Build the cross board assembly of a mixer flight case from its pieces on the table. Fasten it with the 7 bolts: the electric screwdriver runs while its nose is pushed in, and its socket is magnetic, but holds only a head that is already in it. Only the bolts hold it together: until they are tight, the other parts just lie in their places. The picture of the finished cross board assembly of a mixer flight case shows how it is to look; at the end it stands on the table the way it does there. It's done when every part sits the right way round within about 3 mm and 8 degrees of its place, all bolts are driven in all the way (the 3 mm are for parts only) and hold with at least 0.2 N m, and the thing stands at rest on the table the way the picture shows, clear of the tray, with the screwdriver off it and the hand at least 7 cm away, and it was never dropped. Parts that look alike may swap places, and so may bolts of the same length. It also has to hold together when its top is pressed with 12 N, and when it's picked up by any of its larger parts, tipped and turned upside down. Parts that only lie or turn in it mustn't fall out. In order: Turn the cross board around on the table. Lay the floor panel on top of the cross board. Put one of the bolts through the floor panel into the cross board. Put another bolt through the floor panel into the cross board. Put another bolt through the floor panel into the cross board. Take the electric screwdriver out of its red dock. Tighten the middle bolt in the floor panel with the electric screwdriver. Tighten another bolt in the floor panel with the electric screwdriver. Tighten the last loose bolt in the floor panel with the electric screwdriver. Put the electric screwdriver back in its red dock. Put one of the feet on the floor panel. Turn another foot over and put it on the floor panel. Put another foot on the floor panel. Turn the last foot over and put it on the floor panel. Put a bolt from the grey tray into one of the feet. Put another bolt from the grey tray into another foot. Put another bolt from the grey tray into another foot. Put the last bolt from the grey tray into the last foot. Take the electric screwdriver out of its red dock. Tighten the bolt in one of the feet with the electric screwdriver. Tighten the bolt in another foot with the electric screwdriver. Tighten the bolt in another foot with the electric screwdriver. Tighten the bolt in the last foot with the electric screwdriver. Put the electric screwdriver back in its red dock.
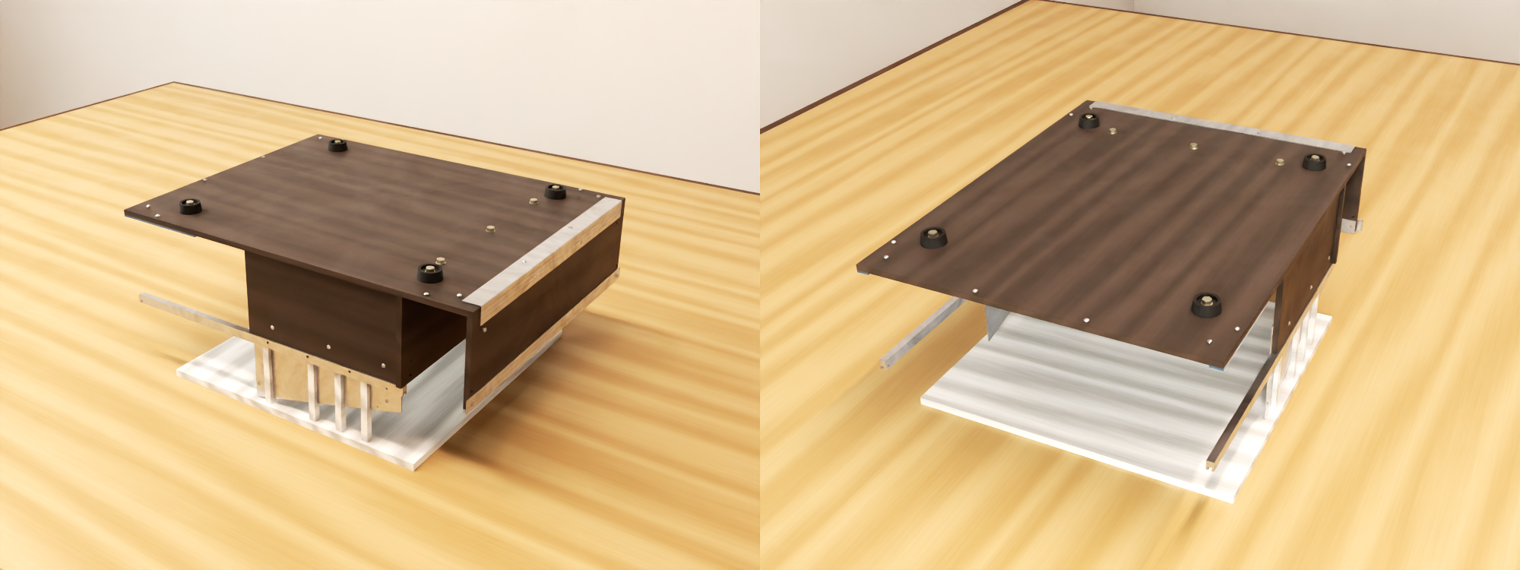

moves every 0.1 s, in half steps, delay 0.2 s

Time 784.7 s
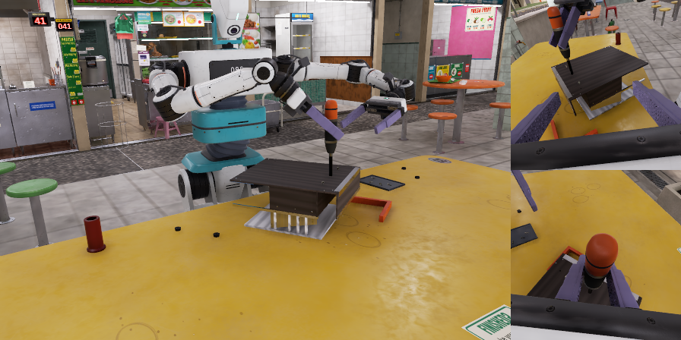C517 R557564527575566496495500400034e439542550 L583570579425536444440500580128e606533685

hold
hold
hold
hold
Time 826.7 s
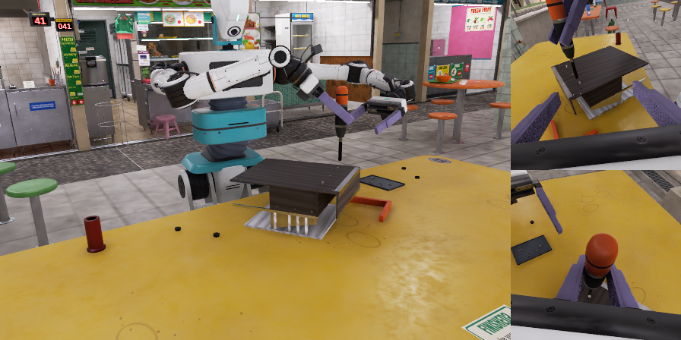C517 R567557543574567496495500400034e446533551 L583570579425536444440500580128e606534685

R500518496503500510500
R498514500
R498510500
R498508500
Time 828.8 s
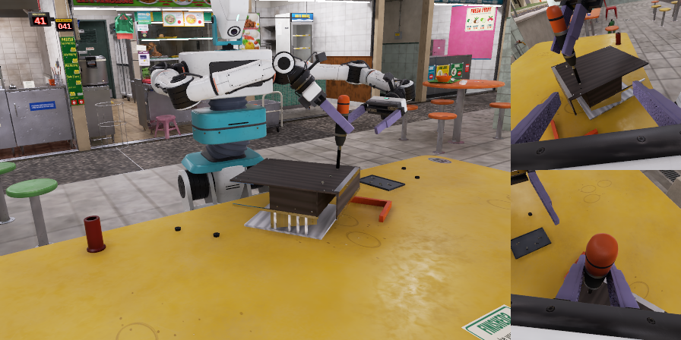C517 R567564542570571497495502400034e448534552 L583570579425536444440500580128e606534685

R500514500
hold
R498512500
R496512500500500500500
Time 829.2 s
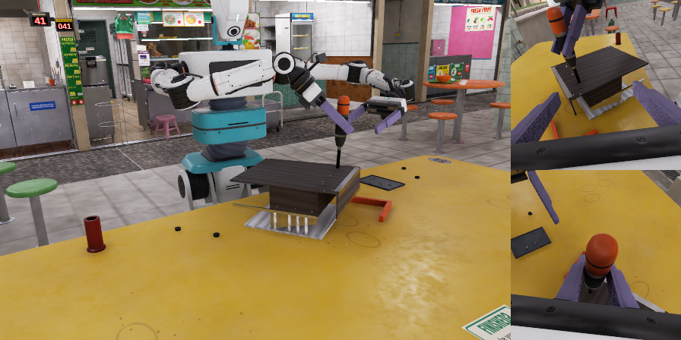C517 R567564542570572498495502400034e448534552 L583570579425536444440500580128e606534685

R496514500500500498500
R496514500
R496514500500500500500
R496514500500500498500
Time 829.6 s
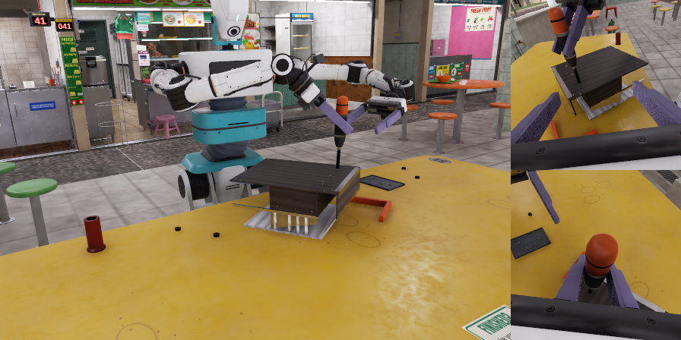C517 R567564542571570497495501400034e447535552 L582570579425536444440500580128e606534685

R494514501
R496514500500500498500
R496514500
R496516500500500500500
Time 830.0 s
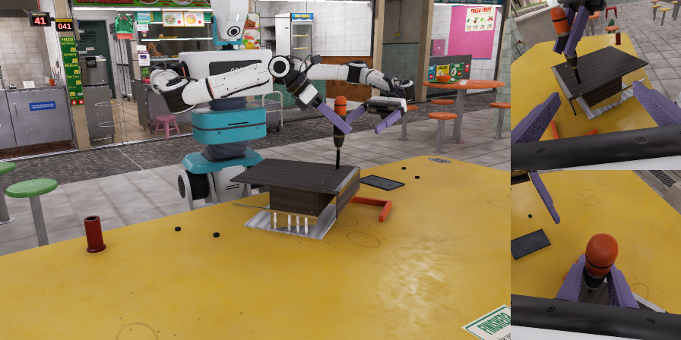C517 R566564542573568497495501400034e445536551 L583570579425536444440500580128e606534685

R496516500500500500500
hold
hold
hold
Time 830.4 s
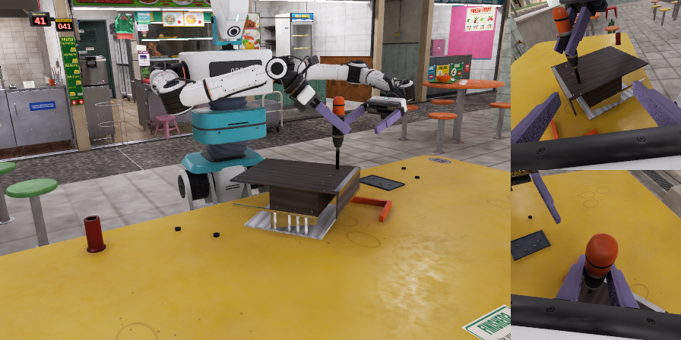C517 R565564543574567496495500400034e443537551 L583570579425536444440500580128e606534685

hold
hold
hold
R498516500
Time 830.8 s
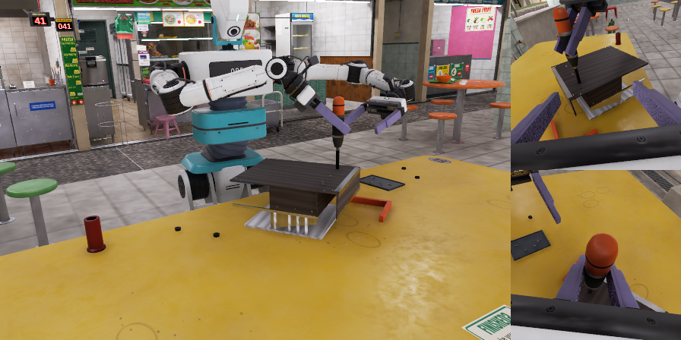C517 R565564543574567496495500400034e443537551 L583570579425536444440500580128e606534685

hold
hold
R500518500
hold
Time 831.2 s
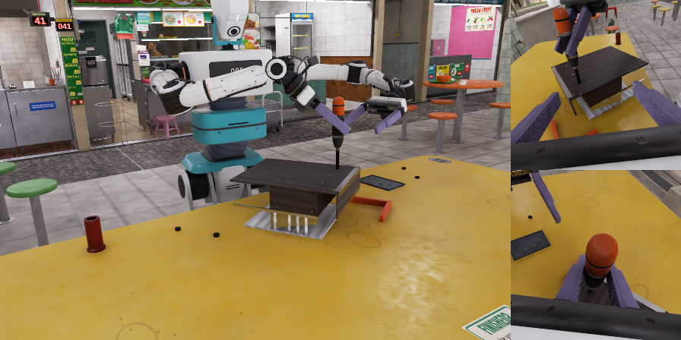C517 R565564543574567496495500400034e443538551 L583570579425536444440500580128e606534685

hold
hold
hold
hold
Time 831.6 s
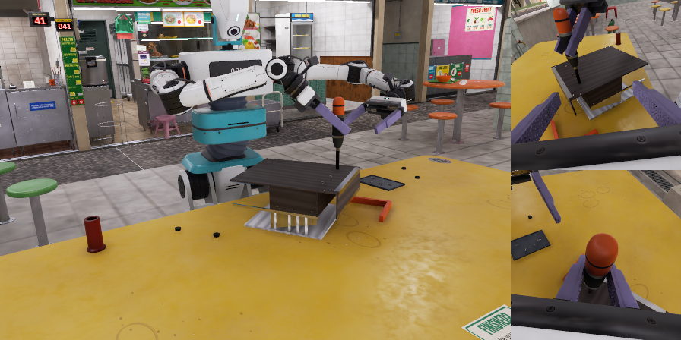C517 R565565543574567496495500400034e443538551 L583570579425536444440500580128e606534685

hold
hold
hold
R498518500
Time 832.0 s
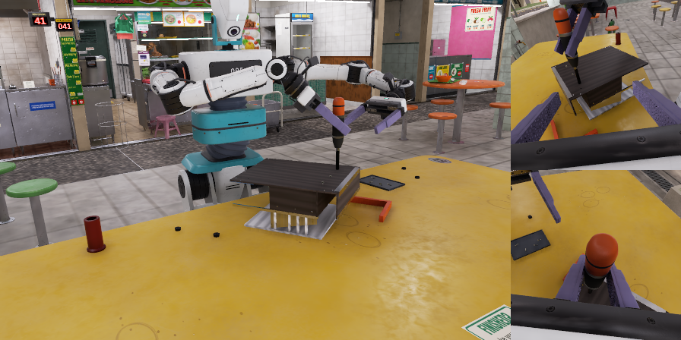C517 R565565543574567496495500400034e443538551 L583570579425536444440500580128e606534685

hold
hold
hold
hold
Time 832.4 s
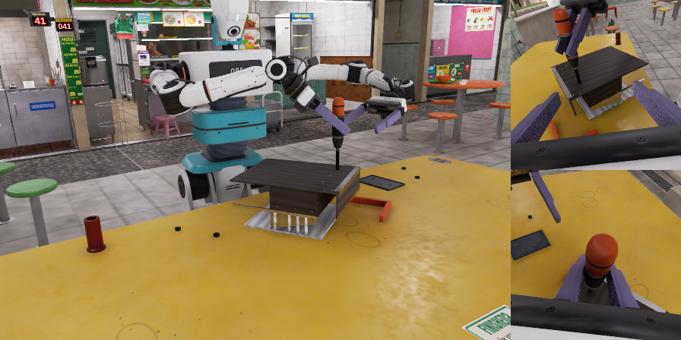C517 R565565543575567496495500400034e443538551 L583570579425536444440500580128e606534685

hold
hold
R500518498
hold
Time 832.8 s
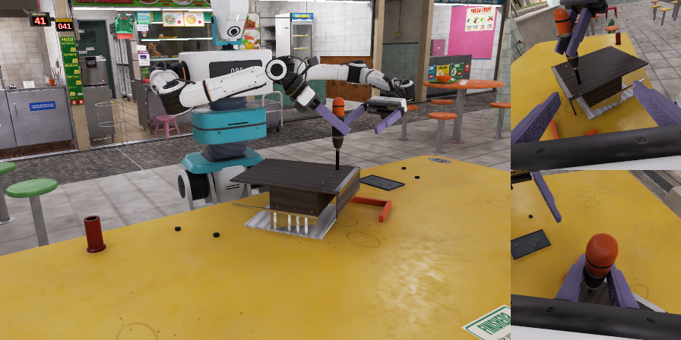C517 R565565543574567497496500400034e443538551 L583570579425536444440500580128e606534685

hold
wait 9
R498516500500498502500
R498510500500496502500
R498506500500496502500
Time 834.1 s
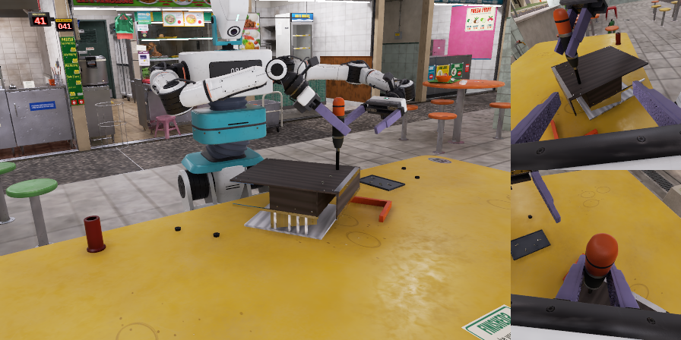C517 R565565543574567496495500400034e443538551 L583570579425536444440500580128e606534685

R500502500500494504500
R500500500
R498498500500498502500
R496496500
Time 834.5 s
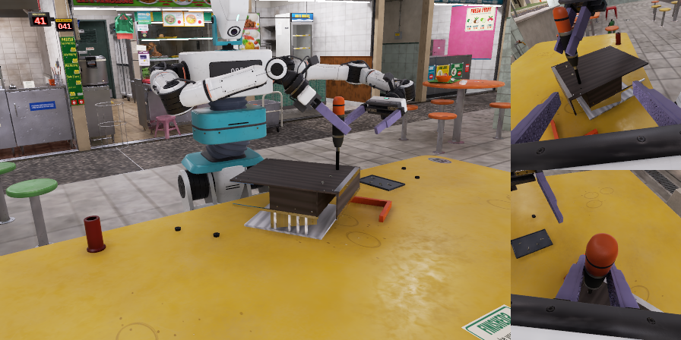C517 R565564543574567499499500400034e443538551 L583570579425536444440500580128e606534685

R498492500500498502500
R498490500
R498486500
hold
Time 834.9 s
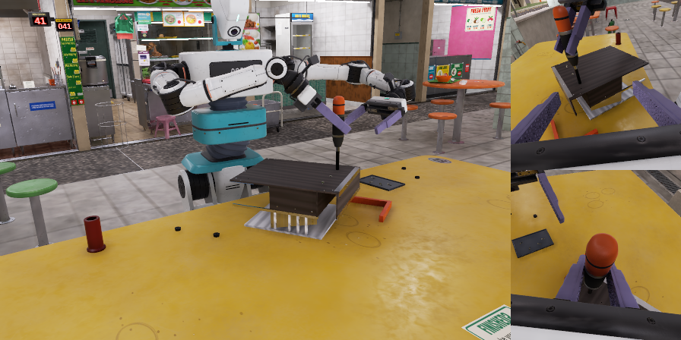C517 R565564543574567500500501400034e443537551 L583570579425536444440500580128e606534685

hold
hold
hold
hold
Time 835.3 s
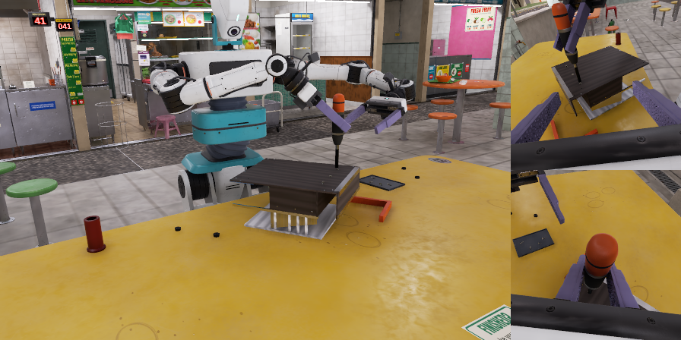C517 R565562543574568500500500400034e444536551 L583570579425536444440500580128e606534685

hold
hold
hold
hold
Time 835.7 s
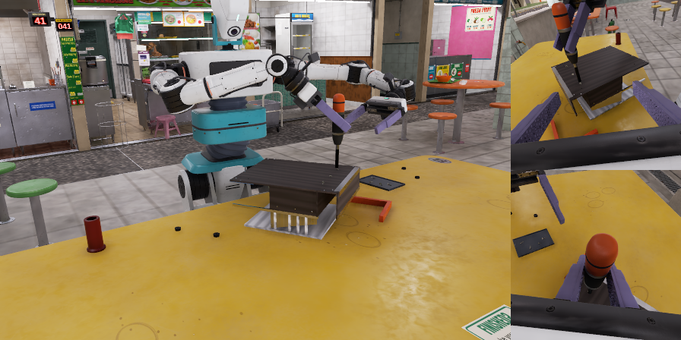C517 R565562543574568500500500400034e444536551 L583570579425536444440500580128e606534685

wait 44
R500496500
R500488498
R497478494
R487476473
R478480448500502498500
R467486427500504498500
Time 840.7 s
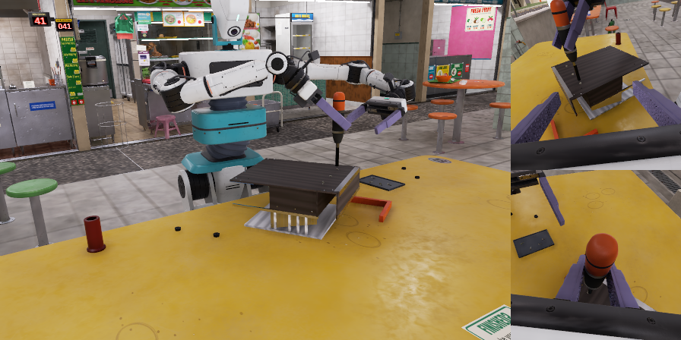C517 R565560542574568500500500400034e444535551 L583570579425536444440500580128e606534685

R464490420500504500500
R465490422500504500500
R470492431498504500500
R475494445498504500500
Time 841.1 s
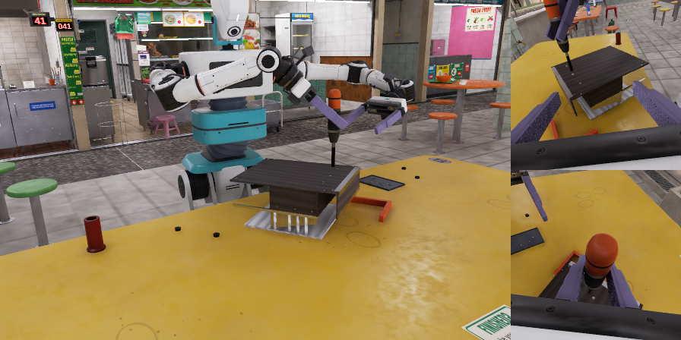C517 R560558530574567499498501400034e440534550 L583570579425536444440500580128e606534685

R481494458
R485498472500502500500
R489498479
R492500485
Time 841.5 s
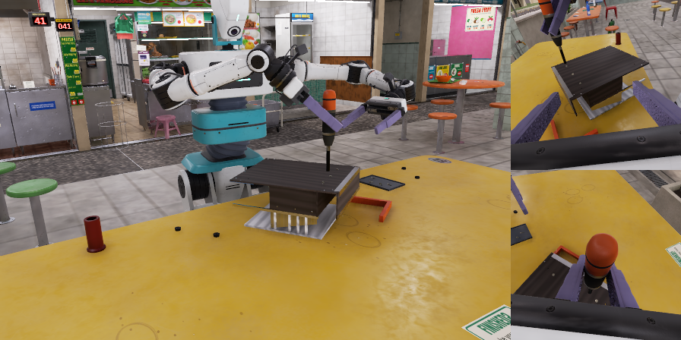C517 R553556515574567497496500400034e439533549 L583570579425536444440500580128e606534685

R495498489
R495498493
R498498496
hold
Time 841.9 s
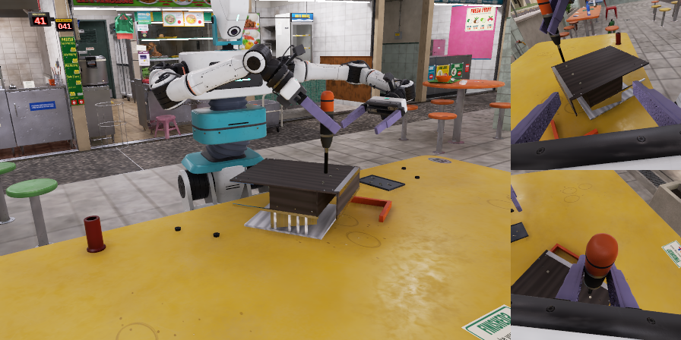C517 R551557512574567497495500400034e439533549 L583570579425536444440500580128e606534685

R500498500
hold
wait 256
R496502500
R492510501
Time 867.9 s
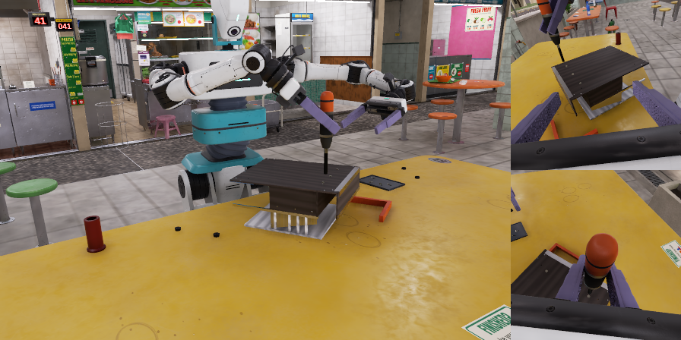C517 R551557511574567497495500400034e439532549 L583570579425536444440500580128e606534685

R488516501
R492516501
R496512500
R498510502
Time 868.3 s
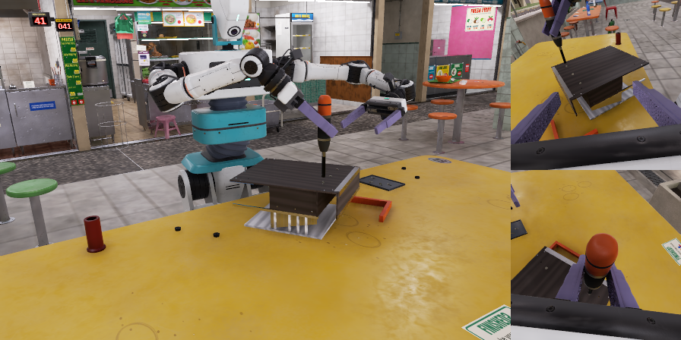C517 R549560511574567496495500400034e437534549 L583570579425536444440500580128e606534685

R500508500
R500504500
R500502500
R498500500
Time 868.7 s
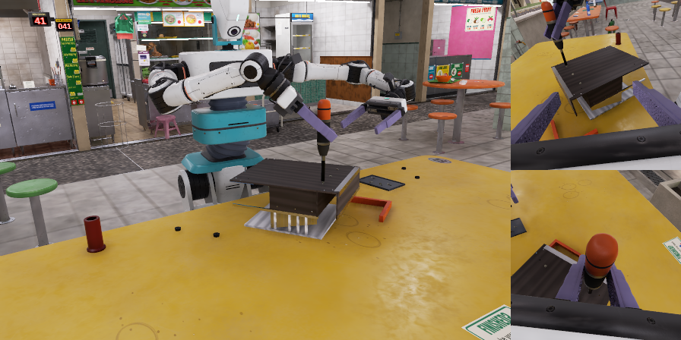C517 R549562511574567496495500400034e436536549 L583570579425536444440500580128e606534685

R498502500
hold
hold
hold
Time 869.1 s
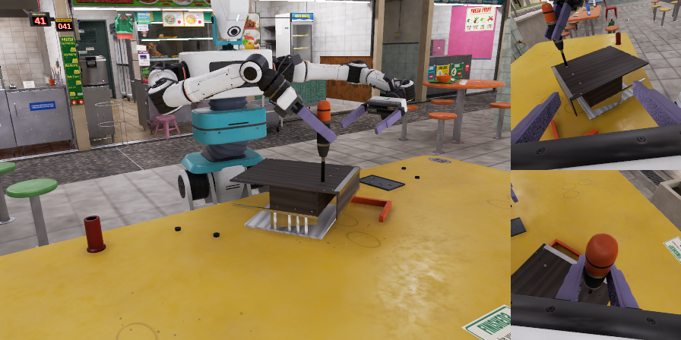C517 R549563511574567496495500400034e436536549 L583570579425536444440500580128e606534685

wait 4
R500502500
R500506500
R498510500
R498514500
R500514500
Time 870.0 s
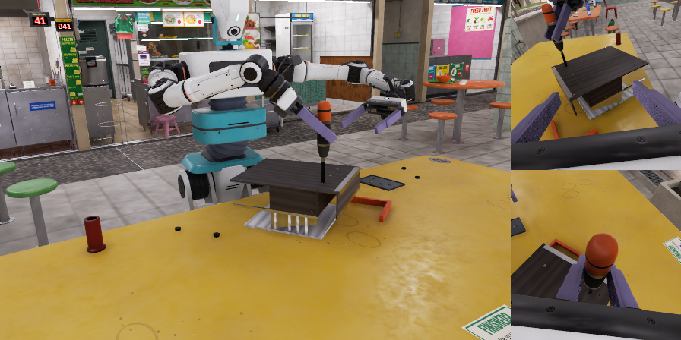C517 R549563511574567496495500400034e436536549 L583570579425536444440500580128e606534685

R500514500500500502500
hold
R500514500
R500516500
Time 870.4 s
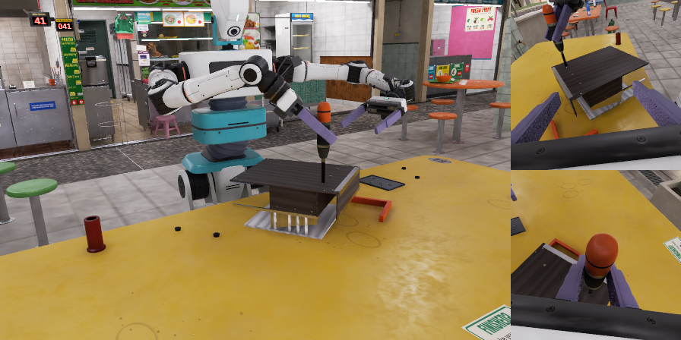C517 R549563511574567496495500400034e436537549 L583570579425536444440500580128e606534685

hold
R500516500
hold
R498516498
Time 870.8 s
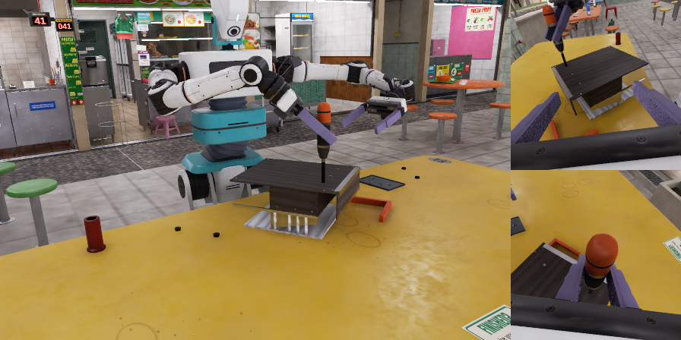C517 R549564511574567496495499400034e436537549 L583570579425536444440500580128e606534685

R498518498
hold
hold
R500518498
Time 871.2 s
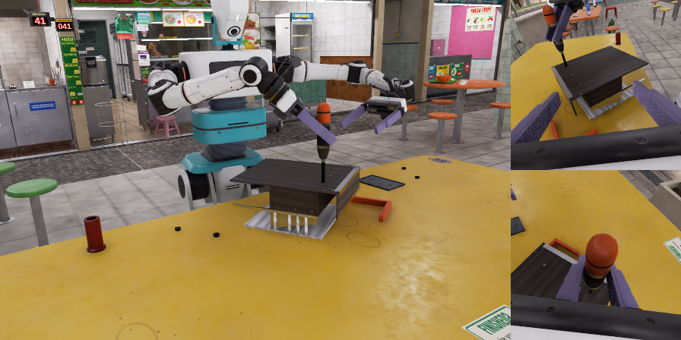C517 R549564511574567496495500400034e436537549 L583570579425536444440500580128e606534685

hold
hold
R500518500
hold
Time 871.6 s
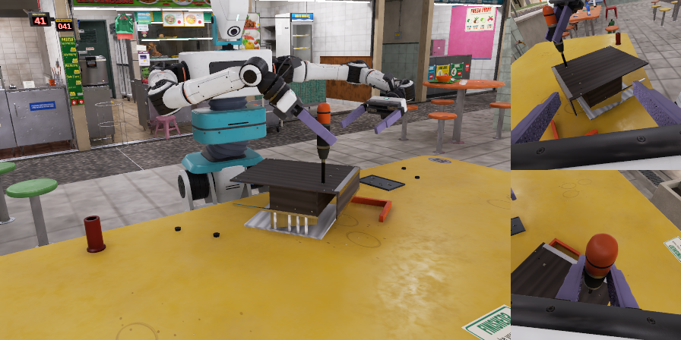C517 R549564511574567496495500400034e436537549 L583570579425536444440500580128e606534685

R500518498
R500518498502500502500
hold
hold
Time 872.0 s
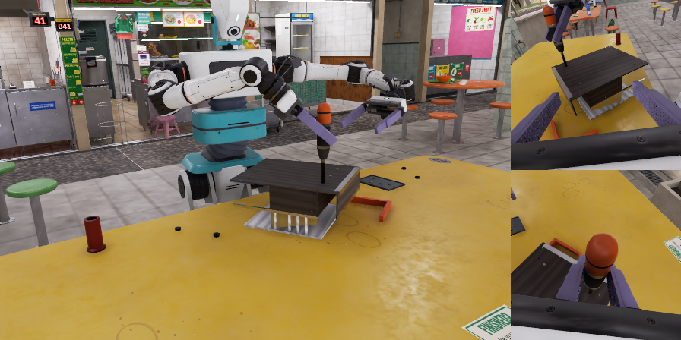C517 R549564511574567496495500400034e436537549 L583570579425536444440500580128e606534685

R500518500
hold
hold
hold
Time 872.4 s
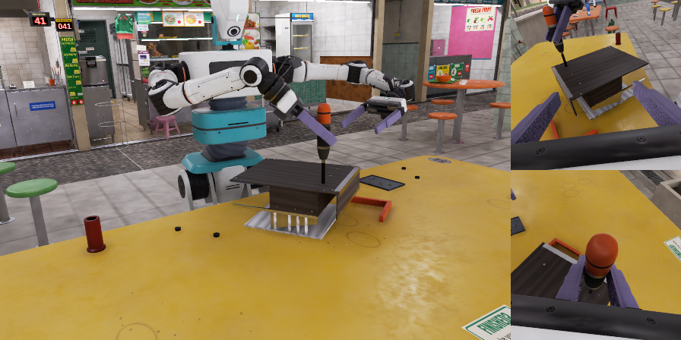C517 R549564511574567496495500400034e436537549 L583570579425536444440500580128e606534685

R498518500
hold
hold
R500518500
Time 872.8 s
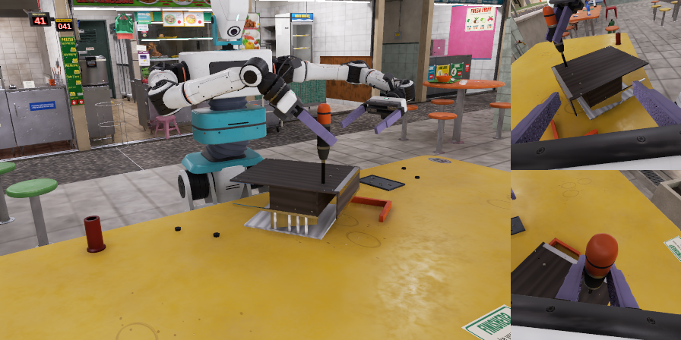C517 R549564511574567496495500400034e436537549 L583570579425536444440500580128e606534685

hold
R500518500
hold
hold
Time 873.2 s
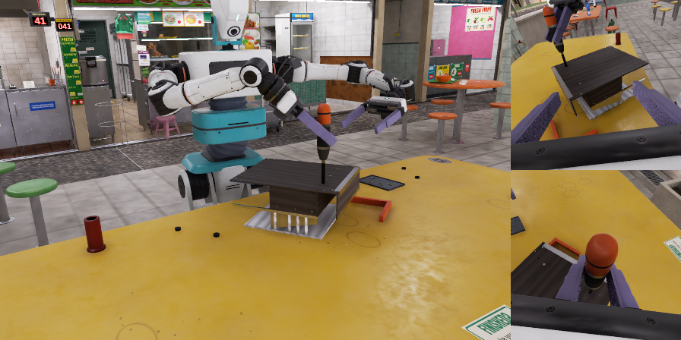C517 R549565511574567496495500400034e436537549 L583570579425536444440500580128e606534685

R500518500
hold
hold
R500518500
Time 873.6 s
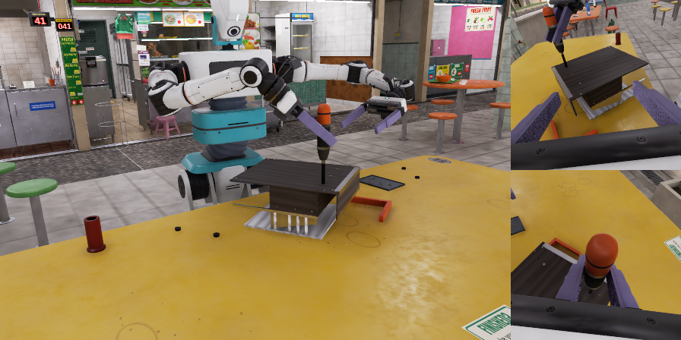C517 R549565511574567496495500400034e436537549 L583570579425536444440500580128e606534685

hold
hold
R498518500
hold
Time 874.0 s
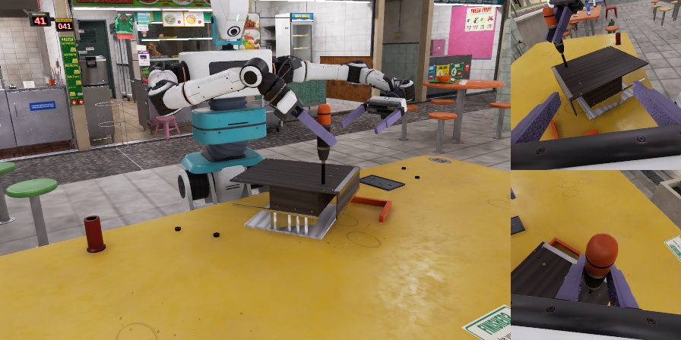C517 R549565511574567496495500400034e436537549 L583570579425536444440500580128e606534685

hold
R500518500
R500520498
hold
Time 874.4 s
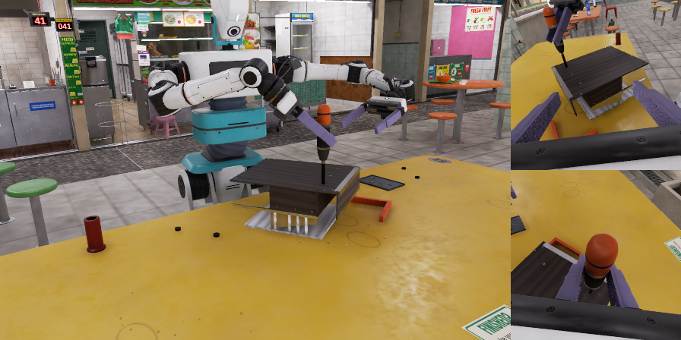C517 R549565511574567497496500400034e436538549 L583570579425536444440500580128e606534685

hold
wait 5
R500518500e494498499
R500514500 Le500494500
R500508500500496502500
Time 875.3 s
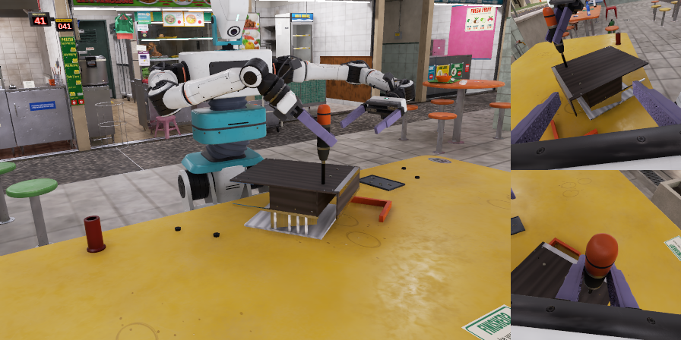C517 R549565511574567496495500400034e436538549 L583570579425536444440500580128e606534685

R500504500500494502500
R498502500500494502500
R498498500
R498498500
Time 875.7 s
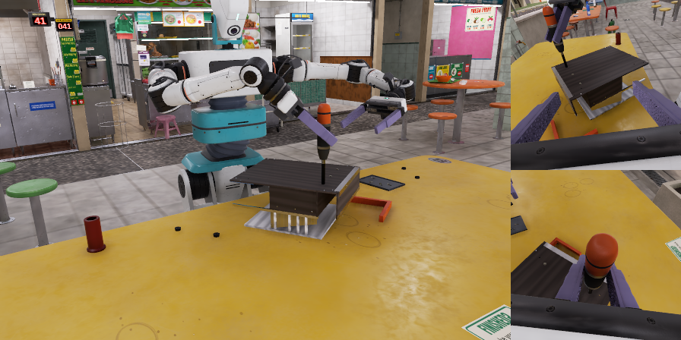C517 R549564511574567498497500400034e436535549 L583570579425536444440500580128e606533685

R498494500
R498490500500498500500
R498488502
R500486502
R500490502
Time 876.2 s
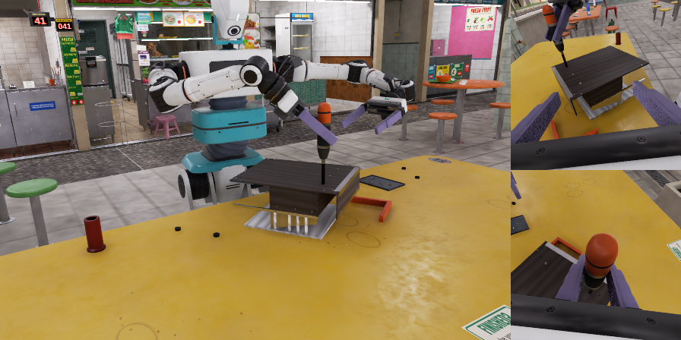C517 R549564511574567500499501400034e437535549 L583570579425536444440500580128e606533685

hold
hold
hold
hold
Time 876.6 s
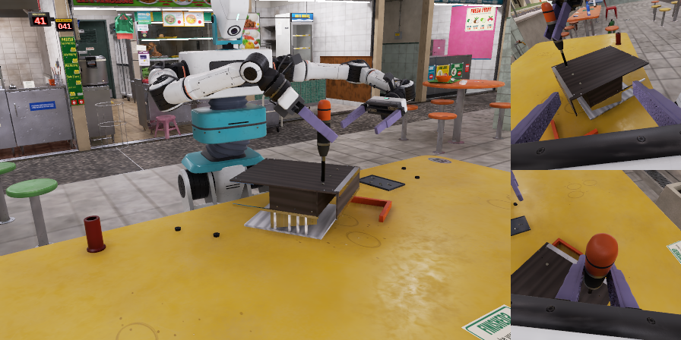C517 R549562511574567500500500400034e437534549 L583570579425536444440500580128e606533685

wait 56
L500500500500500500460
R498490500 L511508507504500496460
R494480499 L526518519509500491460
R473478497500502500500 L546530531516498482500
R449484496500506502500 L563542541523498475460
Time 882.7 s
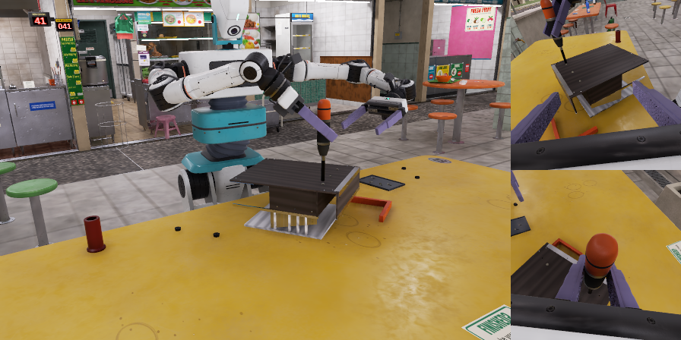C517 R549561511574567500500500400034e437534549 L584571580426538445440500580120e606533685

R422494491500510502500 L576550547527498471460
R406500487500514502500 L586556550528498468460
R397502484500514502500 L591558552528496468460
R398500486502514502500 L589560554528496468471
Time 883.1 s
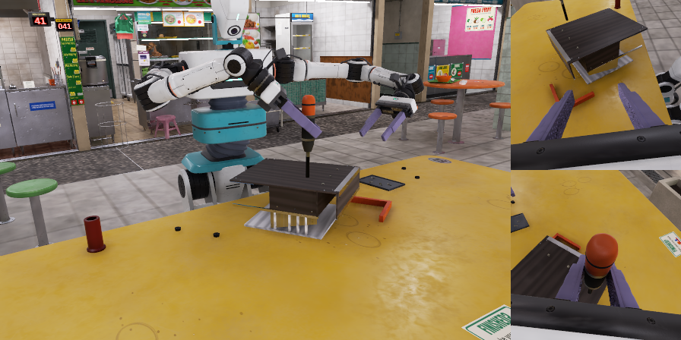C517 R539559510573568496495500400034e426533547 L596579587434557451439498579078e606532686

R398502486502514502500 L587562556528496466500
R396502486502514502500 L585562558528496466500
R396502486502514502500 L585560556528496466500
R396502488500514502500 L585556552528496466500e502494486
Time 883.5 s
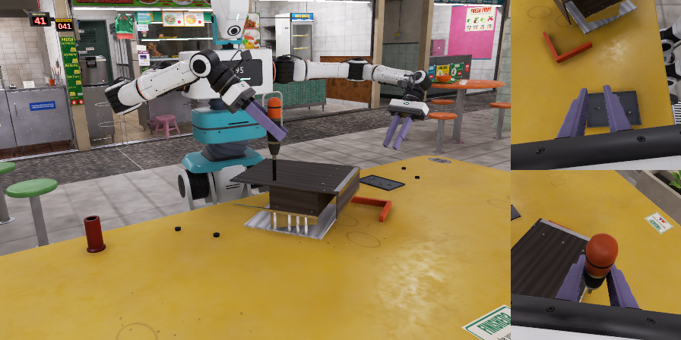C517 R514559506572569487482500402034e405535548 L618594601454582465436496576027e606531685

R398502488500514502500e421504531 L586556550528496466500
R396502486500514502500 L588556550528496464500e502500482
R396502486502514502500 L582554547526496465500
R397496484500514500500 L571546538524496467500
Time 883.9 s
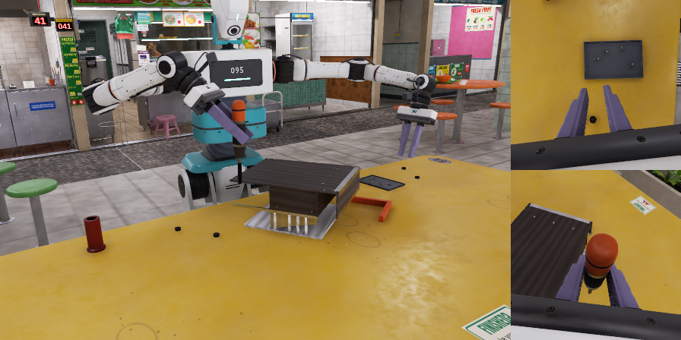C517 R492560504569569480472500404034e387535554 L637606612477596483432497574027e606531682

R398500486500514502500 L554540530519496474500
R398498488500514502500 L536528518512498482500
R396498490500514500500 L523520511
R396500490500514500500 L515516510
